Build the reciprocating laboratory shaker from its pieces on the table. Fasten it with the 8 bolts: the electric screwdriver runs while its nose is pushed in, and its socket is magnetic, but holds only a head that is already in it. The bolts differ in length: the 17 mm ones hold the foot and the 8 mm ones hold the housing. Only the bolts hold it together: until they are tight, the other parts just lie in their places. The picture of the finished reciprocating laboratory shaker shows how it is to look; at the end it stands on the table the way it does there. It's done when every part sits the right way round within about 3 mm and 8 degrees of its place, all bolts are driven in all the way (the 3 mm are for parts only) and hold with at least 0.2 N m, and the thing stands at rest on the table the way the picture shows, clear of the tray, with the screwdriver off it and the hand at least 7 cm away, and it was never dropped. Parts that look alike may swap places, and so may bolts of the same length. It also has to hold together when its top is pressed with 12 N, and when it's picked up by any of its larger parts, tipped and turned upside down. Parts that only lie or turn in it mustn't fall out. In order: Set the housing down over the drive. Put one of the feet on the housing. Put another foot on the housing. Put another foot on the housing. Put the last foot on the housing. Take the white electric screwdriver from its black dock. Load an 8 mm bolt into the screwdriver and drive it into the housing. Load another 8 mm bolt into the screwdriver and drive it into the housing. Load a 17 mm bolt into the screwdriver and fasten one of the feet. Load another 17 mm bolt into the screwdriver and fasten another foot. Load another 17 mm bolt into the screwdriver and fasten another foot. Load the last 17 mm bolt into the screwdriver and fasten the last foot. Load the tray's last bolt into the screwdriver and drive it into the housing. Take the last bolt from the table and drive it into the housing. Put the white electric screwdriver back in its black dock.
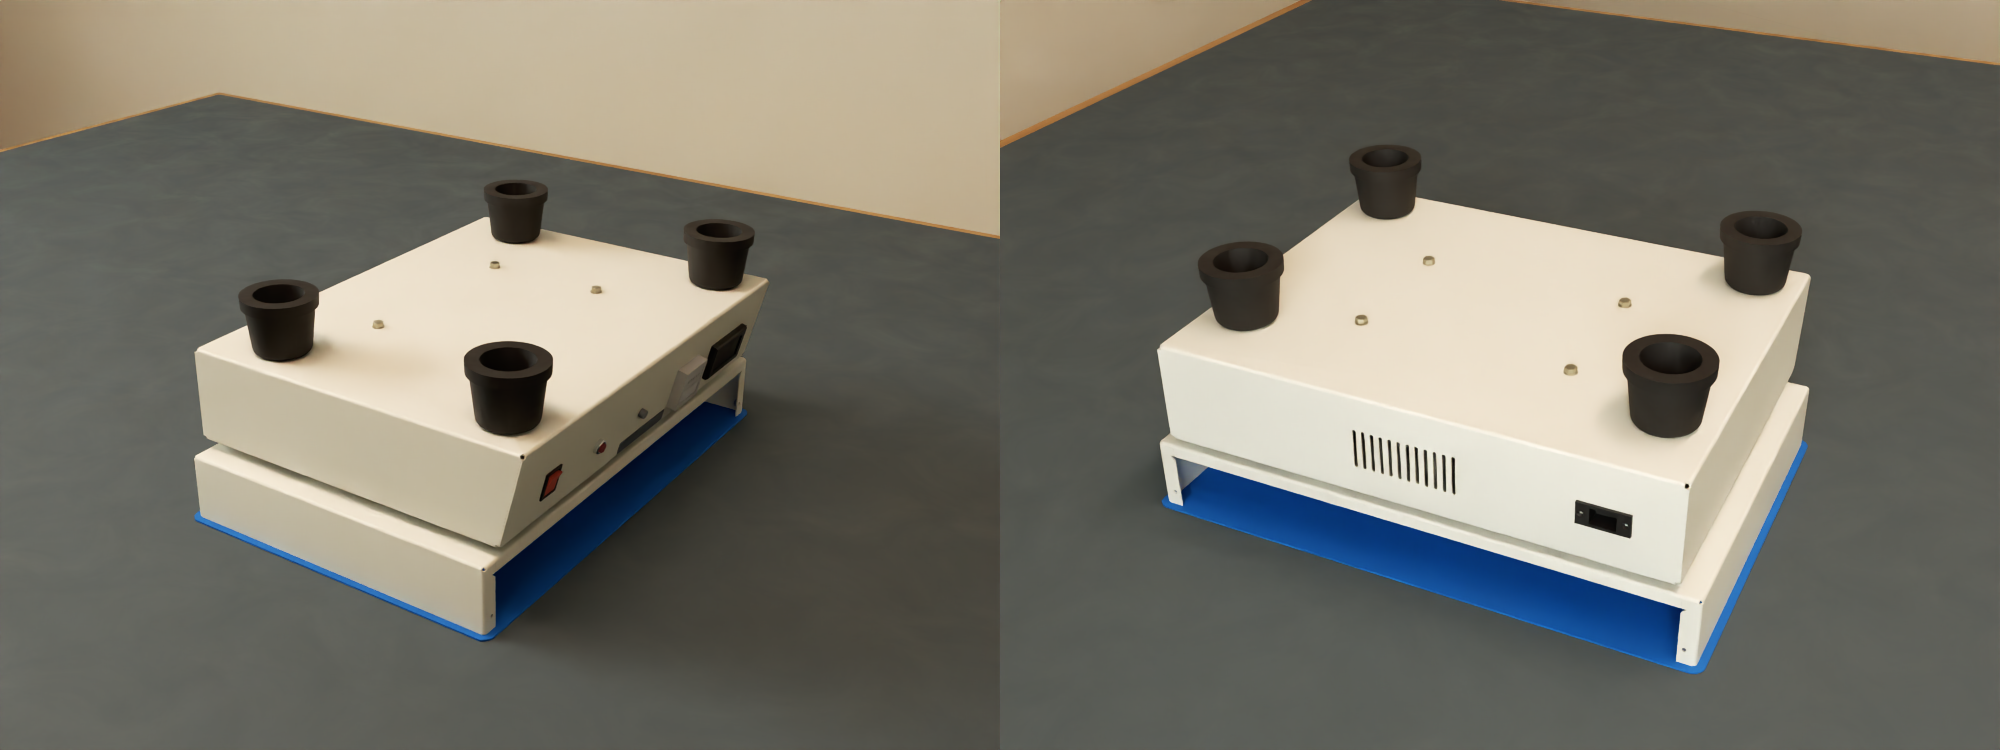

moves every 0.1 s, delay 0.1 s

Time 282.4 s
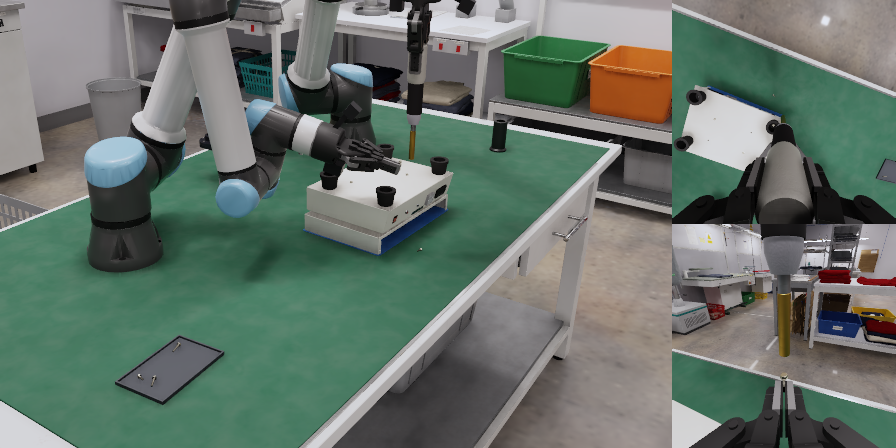C525 R531628591594527477476500403002 L539577589499600498476498403034

R504500499
hold
hold
hold
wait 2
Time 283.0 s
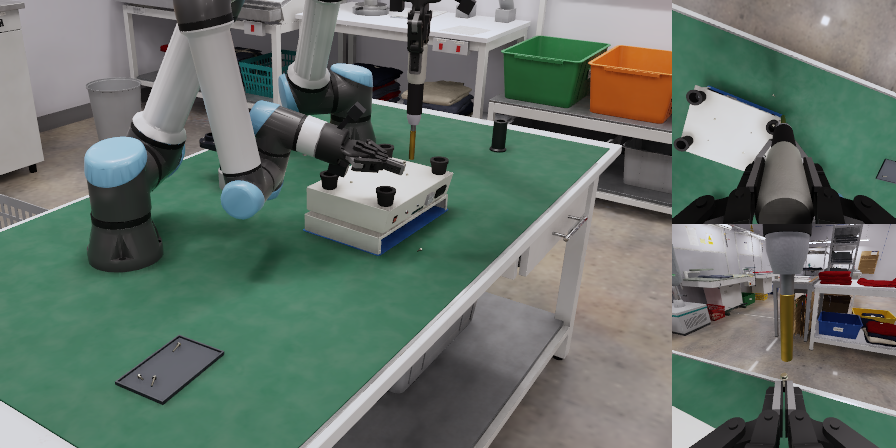C525 R533628590594526477476500403002 L539577589499600498476498403034

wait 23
L499499501
L497499502
L494500502
L493501503
L494501503
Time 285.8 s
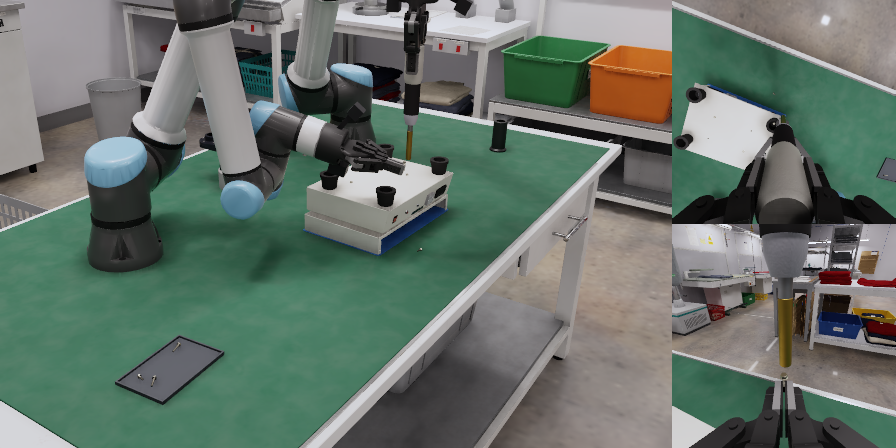C525 R533628590594526477476500403002 L537577589499600499476498403034

L496501501
L498503500
hold
L500500500
